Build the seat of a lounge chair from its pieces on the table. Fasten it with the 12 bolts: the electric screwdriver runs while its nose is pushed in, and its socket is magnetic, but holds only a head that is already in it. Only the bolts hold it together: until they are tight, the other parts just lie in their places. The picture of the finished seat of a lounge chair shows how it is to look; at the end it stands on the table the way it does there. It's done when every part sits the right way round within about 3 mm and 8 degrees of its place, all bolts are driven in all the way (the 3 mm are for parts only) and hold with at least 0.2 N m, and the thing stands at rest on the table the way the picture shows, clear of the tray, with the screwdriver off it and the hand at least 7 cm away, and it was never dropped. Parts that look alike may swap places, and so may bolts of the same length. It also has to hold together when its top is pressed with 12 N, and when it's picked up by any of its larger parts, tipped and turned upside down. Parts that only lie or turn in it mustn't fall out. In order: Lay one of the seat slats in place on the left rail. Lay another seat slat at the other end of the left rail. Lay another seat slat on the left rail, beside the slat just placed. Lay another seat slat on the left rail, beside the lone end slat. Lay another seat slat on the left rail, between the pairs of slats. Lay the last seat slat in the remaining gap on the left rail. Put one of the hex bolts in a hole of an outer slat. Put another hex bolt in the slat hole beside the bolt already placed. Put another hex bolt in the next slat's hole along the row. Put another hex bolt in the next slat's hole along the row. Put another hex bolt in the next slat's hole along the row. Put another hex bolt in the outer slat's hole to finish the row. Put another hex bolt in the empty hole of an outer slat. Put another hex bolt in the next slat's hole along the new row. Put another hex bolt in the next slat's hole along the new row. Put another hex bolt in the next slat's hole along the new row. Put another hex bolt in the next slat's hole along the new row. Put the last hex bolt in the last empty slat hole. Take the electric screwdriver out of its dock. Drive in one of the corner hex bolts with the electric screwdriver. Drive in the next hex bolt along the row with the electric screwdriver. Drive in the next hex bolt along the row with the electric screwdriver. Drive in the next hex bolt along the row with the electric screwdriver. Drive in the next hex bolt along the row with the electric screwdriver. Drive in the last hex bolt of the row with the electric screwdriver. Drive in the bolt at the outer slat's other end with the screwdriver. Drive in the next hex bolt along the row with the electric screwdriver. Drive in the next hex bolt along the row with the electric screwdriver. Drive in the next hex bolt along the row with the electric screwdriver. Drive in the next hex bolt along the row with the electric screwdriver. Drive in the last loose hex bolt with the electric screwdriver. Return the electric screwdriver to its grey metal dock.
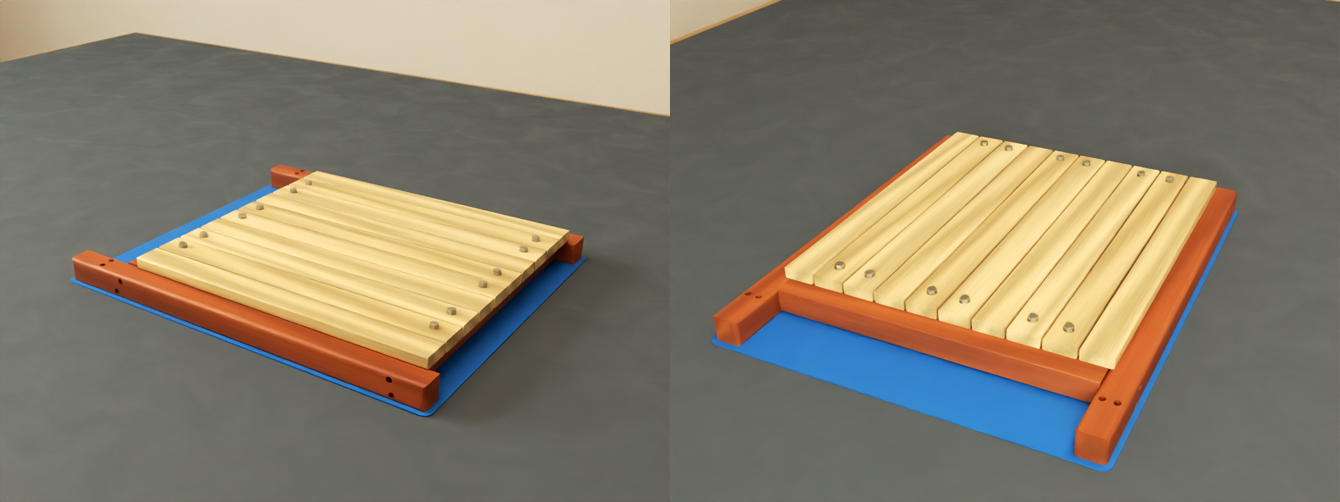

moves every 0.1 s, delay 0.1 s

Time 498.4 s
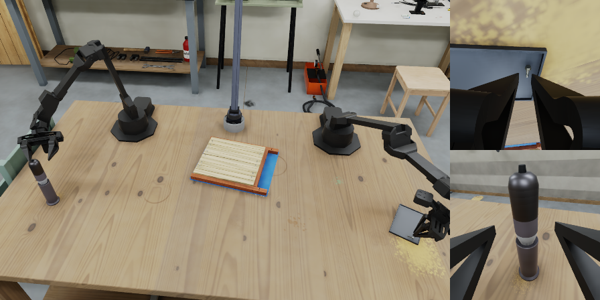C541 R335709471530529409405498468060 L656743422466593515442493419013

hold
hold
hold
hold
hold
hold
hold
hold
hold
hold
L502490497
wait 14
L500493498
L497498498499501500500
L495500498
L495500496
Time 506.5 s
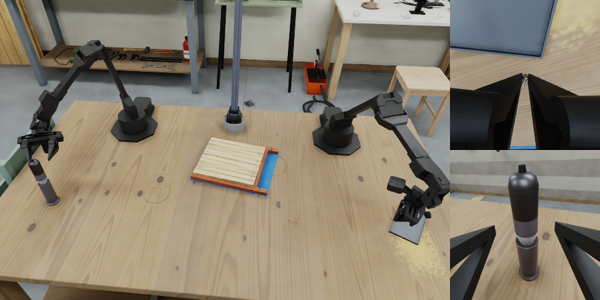C541 R335709471530529409405498468060 L637736436482597518442505419006

L447470543492513478500
L450470543490515478500
L452470543487517477500
L454470543484520477500
L455469543480522478500
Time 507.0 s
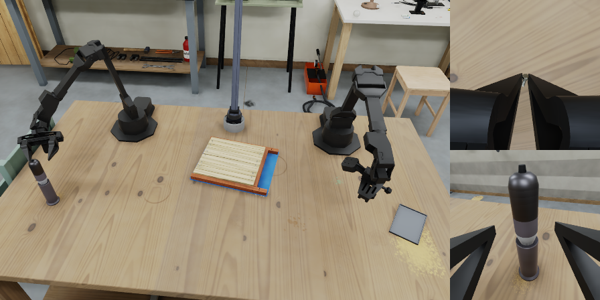C541 R335709471530529409405498468060 L616729454515598511432518429006

L455469542476525480500
L455469540472528483500
L453470537469531487500
L450470535467534492500
L446472535467537498500
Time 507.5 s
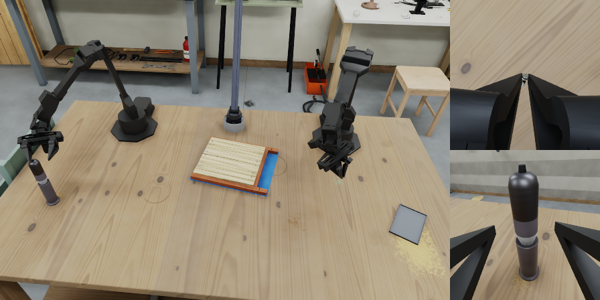C541 R335709471530529409405498468060 L597720470536589471415519450006

L442476536468539503500
L440481538472540507500
L440486540476540510500
L441491544481540511500
L442495547486539511500
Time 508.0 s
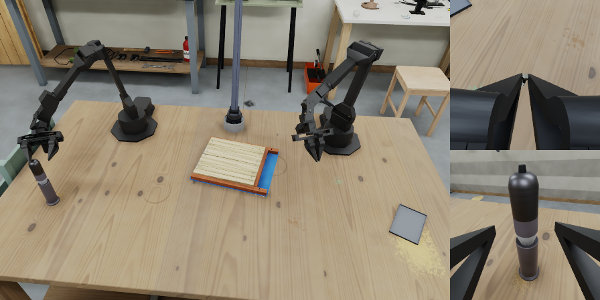C541 R335709471530529409405498468060 L574713485505570429400502495006

L445502551491538510500
L449509555495536508500
L453515558498535505500
L457519560500533503500
L459522558501531500500
